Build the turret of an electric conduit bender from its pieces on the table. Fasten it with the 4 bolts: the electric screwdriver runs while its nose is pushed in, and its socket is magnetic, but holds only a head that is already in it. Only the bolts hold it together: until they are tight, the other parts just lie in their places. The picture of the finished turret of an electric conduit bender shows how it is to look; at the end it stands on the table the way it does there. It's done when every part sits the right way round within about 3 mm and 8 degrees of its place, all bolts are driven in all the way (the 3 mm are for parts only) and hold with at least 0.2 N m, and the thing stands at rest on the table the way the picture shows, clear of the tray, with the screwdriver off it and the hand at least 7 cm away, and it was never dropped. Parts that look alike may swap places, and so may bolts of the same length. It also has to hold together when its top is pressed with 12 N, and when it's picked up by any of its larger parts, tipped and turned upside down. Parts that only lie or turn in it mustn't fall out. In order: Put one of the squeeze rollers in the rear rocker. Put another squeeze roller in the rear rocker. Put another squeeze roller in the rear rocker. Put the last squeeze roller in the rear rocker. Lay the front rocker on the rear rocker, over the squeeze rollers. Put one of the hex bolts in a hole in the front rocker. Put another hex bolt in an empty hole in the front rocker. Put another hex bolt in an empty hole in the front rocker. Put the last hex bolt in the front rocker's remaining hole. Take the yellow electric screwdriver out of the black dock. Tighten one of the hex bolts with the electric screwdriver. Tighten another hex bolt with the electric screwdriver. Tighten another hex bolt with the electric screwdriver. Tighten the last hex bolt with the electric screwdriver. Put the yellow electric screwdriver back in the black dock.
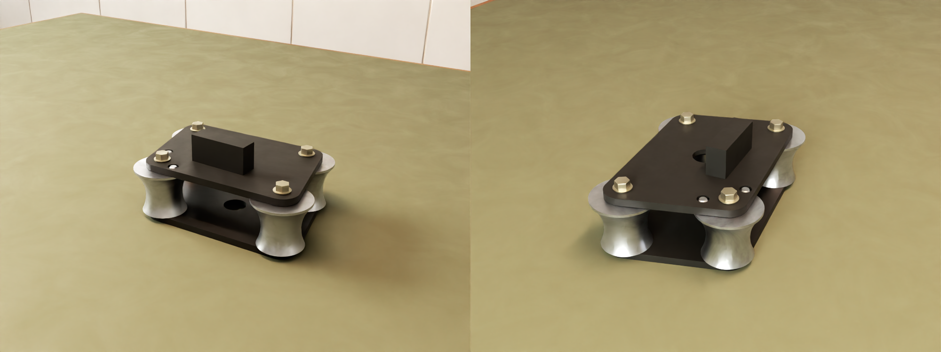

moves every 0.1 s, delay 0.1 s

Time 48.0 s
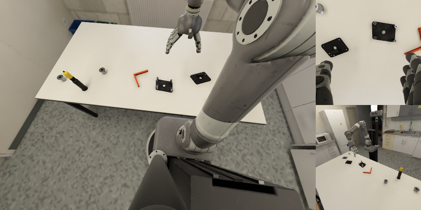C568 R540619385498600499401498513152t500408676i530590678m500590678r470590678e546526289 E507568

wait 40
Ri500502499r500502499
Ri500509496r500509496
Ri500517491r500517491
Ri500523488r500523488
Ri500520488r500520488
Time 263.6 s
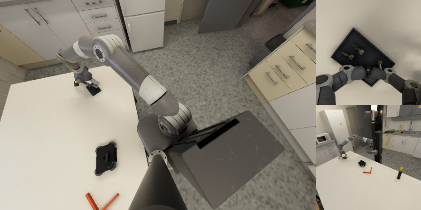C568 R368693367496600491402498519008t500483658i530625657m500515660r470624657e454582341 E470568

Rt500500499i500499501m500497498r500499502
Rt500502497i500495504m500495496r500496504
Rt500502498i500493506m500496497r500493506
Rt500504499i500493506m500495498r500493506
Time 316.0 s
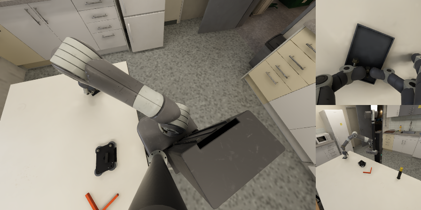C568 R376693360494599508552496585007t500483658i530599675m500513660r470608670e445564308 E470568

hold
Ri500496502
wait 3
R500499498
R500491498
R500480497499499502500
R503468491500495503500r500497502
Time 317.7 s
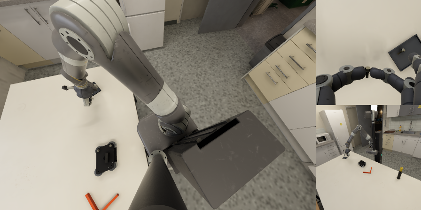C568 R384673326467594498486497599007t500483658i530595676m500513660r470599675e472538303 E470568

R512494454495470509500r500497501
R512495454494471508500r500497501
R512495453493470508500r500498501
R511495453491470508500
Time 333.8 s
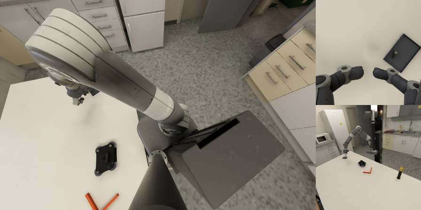C568 R372672334472595509529499596017t500479658i530623659m500519660r470625657e463542293 E470568

R494504538497528491500
R495506536496527492500
R496511531496523493500
R497517525497518495500
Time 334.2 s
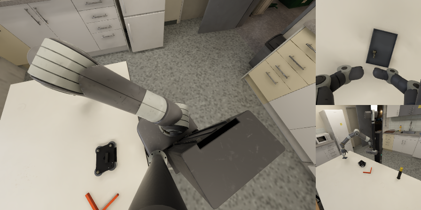C568 R371674351489599512566498575017t500479658i530623659m500519660r470625657e450553292 E470568

R498523517498512497500
R499525509499507499500
R500523505499503500500
R500517502
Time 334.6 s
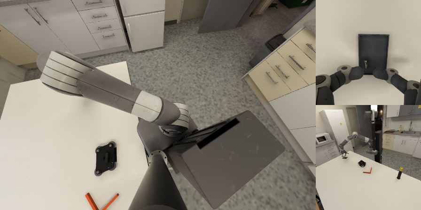C568 R370684357496599509577497563017t500479658i530623659m500519660r470625657e442564297 E470568

R501510500
hold
R500500500
hold
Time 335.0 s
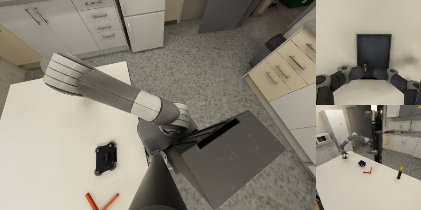C568 R371688357495599509577498563017t500479658i530623659m500519660r470625657e441567298 E470568

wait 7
R500501500500499500500
R498503500500495500500
R496506500500491500500
R496508499500491500500
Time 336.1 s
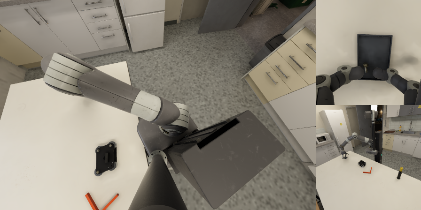C568 R370689357495599509575498566017t500479658i530623659m500519660r470625657e440567299 E470568

R497508499500493500500
R499507500500496500500
R500507500
hold
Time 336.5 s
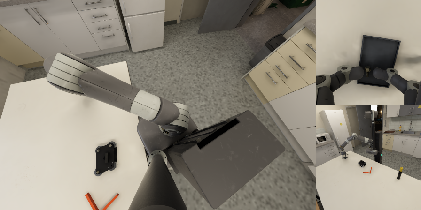C568 R369692357494599508568498574017t500479658i530623659m500519660r470625657e440569301 E470568

hold
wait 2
Rt500502500i500502498m500498500
Rt500505500m500495500
hold
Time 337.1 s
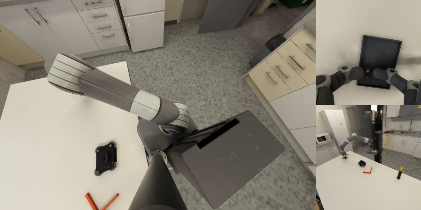C568 R369693357494599508568498574015t500480658i530623659m500518660r470625657e439570301 E470568

Rt500504500m500495500
Rt500504500m500495500
Rt500499499m500499499
Rt500500499i500501499m500497498r500497503
Rt500502498i500496503m500494496r500493506
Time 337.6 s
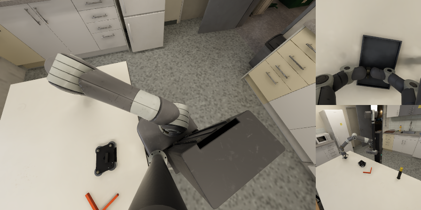C568 R369693357494599508568498574007t500483658i530622659m500514661r470625657e439570301 E470568

Ri500493506m500496497r500493506
Rm500496499r500492506
Rt500503498i500497502m500495498r500492506
Rt500504498i500498502r500492506
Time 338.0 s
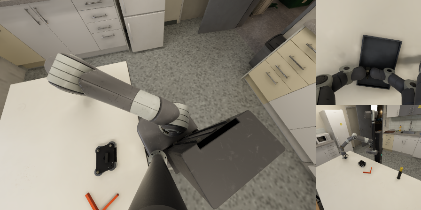C568 R369693357494599508568498574007t500483657i530615665m500513659r470618663e439570301 E470568

Ri500497502m500493497r500492505
Rt500505498i500495503r500492505
Rr500492505
Rr500492505
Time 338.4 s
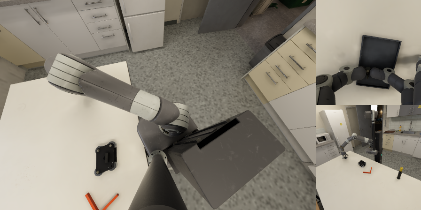C568 R369693357495599509568497574007t500483657i530609670m500513660r470611667e439570301 E470568

Ri500503498r500492505
Rm500492496r500492505
Rr500492505
Rr500492505
Ri500503498
Rr500492505
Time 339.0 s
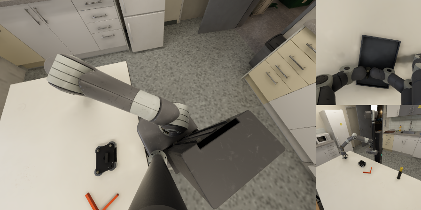C568 R369693357495599509568496574007t500483658i530605673m500513660r470609669e439570300 E470568

hold
hold
Rr500493504
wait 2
Rr500492504
hold
Rr500492505
Rr500492505
R499495499
R500486499
R501474495500497502500r500494503
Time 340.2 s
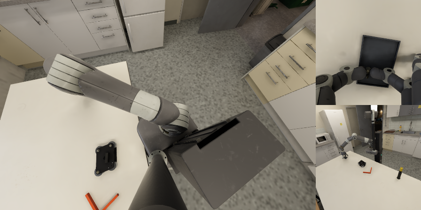C568 R369691357495599509568497574007t500483658i530605673m500513660r470603673e440569300 E470568

R503462488501492502500r500497502
R505463473501485503500r500497501
R507474459502478503500
R509484451502473504500r500499500
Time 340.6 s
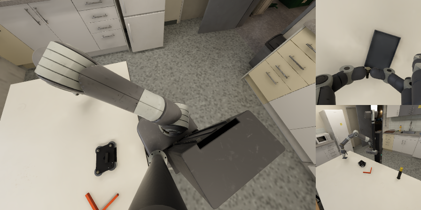C568 R370677348489599509554498584007t500483658i530605672m500513660r470598675e447558296 E470568

R509489448502471505500r500497501
R510491449501471505500
R511492450500471505500
R512493455500470505500
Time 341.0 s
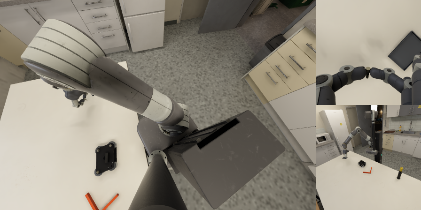C568 R373672325478597505512498599007t500483658i530605672m500513660r470595676e459544290 E470568

R512494460499470505500
R512494464498470505500
R513495467497469505500
R514495470496469505500
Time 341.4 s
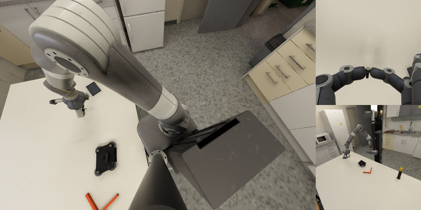C568 R379669306471595492466497594007t500483658i530605672m500513660r470595676e470537293 E470568

R513496473496469505500
R513496475495470504500
R513497477494470503500
R513497479494469503500
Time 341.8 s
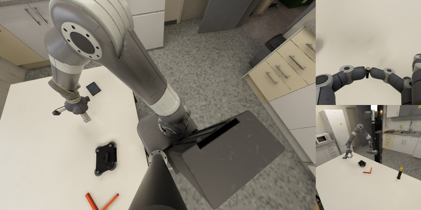C568 R385667293472592474426497568007t500483658i530605672m500513660r470595676e476535300 E470568

R513497481494469502500
R513497481493470501500
R512498482493470501500
R512498484493469500500e486513513
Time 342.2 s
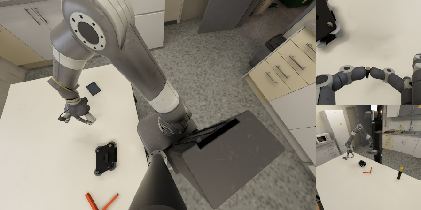C568 R392666283486589456404497526007t500483658i530605672m500513660r470595676e476537308 E470568

R512498485493469499500
R512499485493469498500
R512499485493470498500
R512499484494470497500
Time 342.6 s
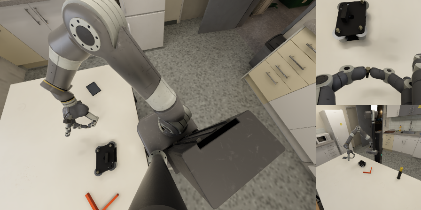C568 R399665276510584447402498479007t500483658i530605672m500513660r470595676e469543313 E470568

R513498483495469497500
R513499483495469496500
R512499483495469495500
R512499482496469495500
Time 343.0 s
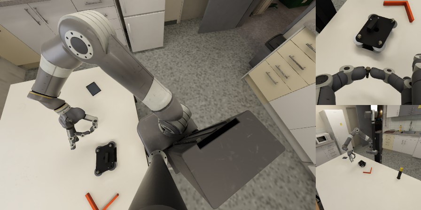C568 R406664268538579452423498436007t500483658i530605672m500513660r470595676e460550314 E470568

R513499482497469494500
R513499482498470494500
R513498481498470494500
R513498481499469493500t500504498
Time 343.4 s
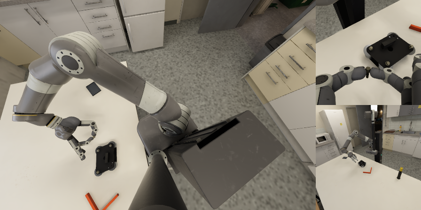C568 R413663262562573472461498408007t500483658i530605672m500513660r470595676e450559308 E470568

R514499481500469493500
R514499480501469494500
R514499480501469494500
R515499480502469493500
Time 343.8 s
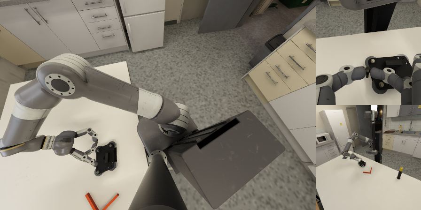C568 R419661255574567504507499400007t500483658i530605672m500513660r470595676e442564295 E470568

R515499481503469494500
R517498481504469495500
R518498480504469495500
R517498480504469495500
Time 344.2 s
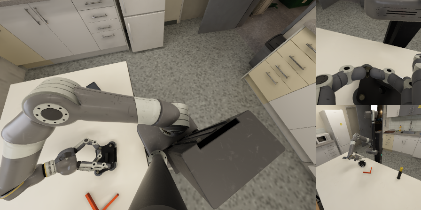C568 R426660248569559542552499415007t500483658i530605672m500513660r470595676e439566277 E470568

R517498481505469496500
R518498481506469497500
R518498481506469497500
R518499482506469497500
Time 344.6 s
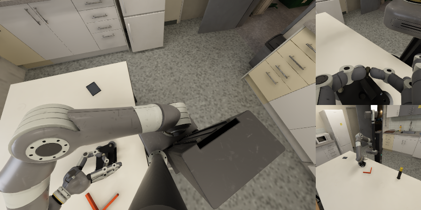C568 R432659241544551574586500449007t500483658i530605672m500513660r470595676e444564258 E470568

R519499483506469498500
R518499483505470499500
R518499484505471500500e519494474
R516505487505475501500
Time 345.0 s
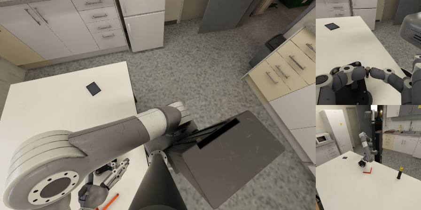C568 R438658234506543590600500493007t500483658i530605672m500513660r470595676e452561243 E470568

R512512490504480501500
R508519493503486500500
R505523496501491500500
R503521498500496500500
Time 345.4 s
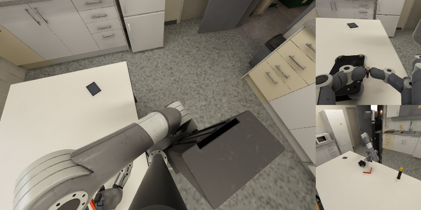C568 R441665230480538590598500521007t500483658i530605672m500513660r470595676e457563233 E470568

R502516499500499500500
R500510500
hold
hold
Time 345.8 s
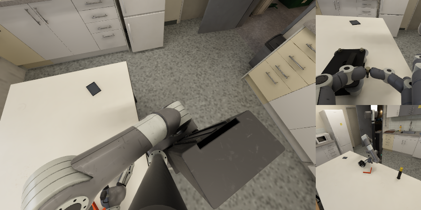C568 R442671229478537590597501524007t500483658i530605672m500513660r470595676e455568230 E470568

hold
R501500500
Re497502502
hold
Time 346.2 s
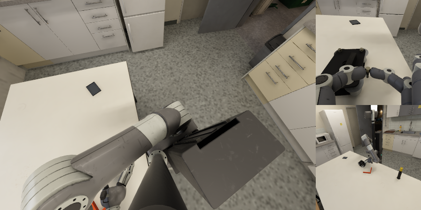C568 R442671229478538590597501523007t500483658i530605672m500513660r470595676e455568230 E470568

hold
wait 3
R499500500
R495501499
R490503498
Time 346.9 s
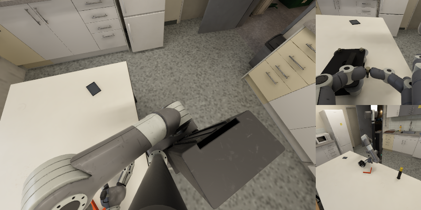C568 R441671229478538590597501523007t500483658i530605672m500513660r470595676e454569231 E470568

R486504497
R486504496
R489505497
R492505498
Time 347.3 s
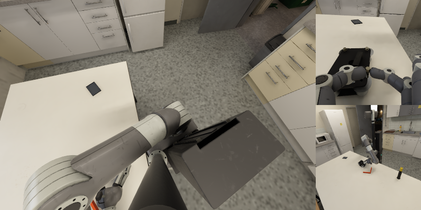C568 R436672228478538590597500523007t500483658i530605672m500513660r470595676e454571230 E470568

R495505499
R498505500
R500504500
hold
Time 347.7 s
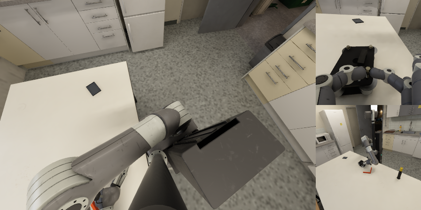C568 R434675228478538590597501523007t500483658i530605672m500513660r470595676e453573229 E470568

hold
hold
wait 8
R500502500
R500504500
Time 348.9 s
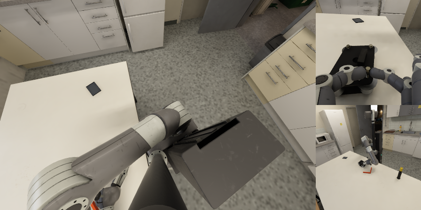C568 R434675227478538590597501523007t500483658i530605672m500513660r470595676e453573229 E470568

hold
hold
hold
hold
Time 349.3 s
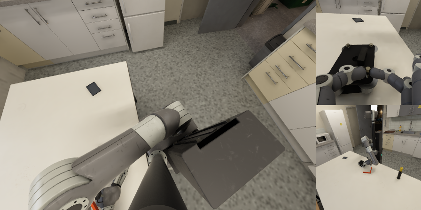C568 R434676227478538590597501523007t500483658i530605672m500513660r470595676e452574228 E470568

hold
hold
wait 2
R501501499
R501502498t500502499i500502499m500496498
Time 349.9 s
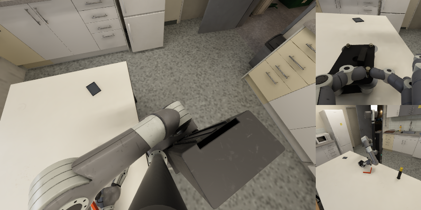C568 R434676227478538590597501523007t500483658i530605672m500513660r470595676e452574228 E470568

Rt500501500i500501500m500499500
Rt500498500m500502500
Rt500497500m500503500
Rt500495500m500505500
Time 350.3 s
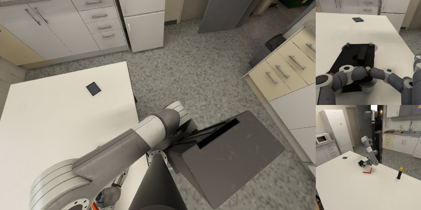C568 R434677227478538590597501523007t500483658i530605672m500513660r470595676e452574228 E470568

Rt500497500i500509494m500505500r500514493
Rt500498500i500512492r500520489
Ri500516488r500520488
Rr500515489
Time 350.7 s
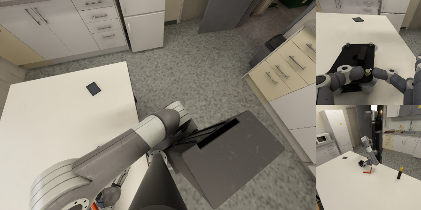C568 R434677227478538590597501523016t500479658i530610669m500519660r470606671e452574228 E470568

Ri500509493r500511491
Ri500505495r500508493
Ri500504496
Ri500505496
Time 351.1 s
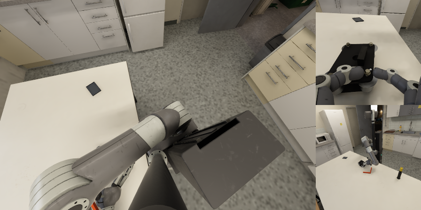C568 R434677227478538590597501523017t500479658i530621660m500519660r470622659e452574228 E470568

Ri500505496r500501499
Ri500504496
hold
hold
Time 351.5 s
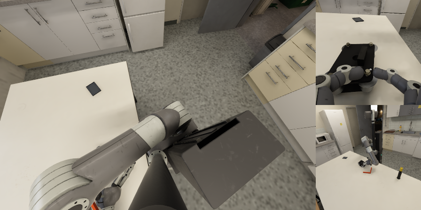C568 R434677227478538590597501523017t500479658i530624658m500519660r470624657e452574228 E470568

hold
Ri500503497
hold
Ri500503497
hold
Ri500503497
Ri500503497
Ri500503497
Ri500506494
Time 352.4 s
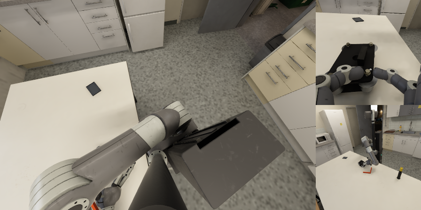C568 R434677227478538590597501523017t500479658i530618663m500519660r470624657e452574228 E470568

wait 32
R500498500
R500493500
R500487501
R500482501
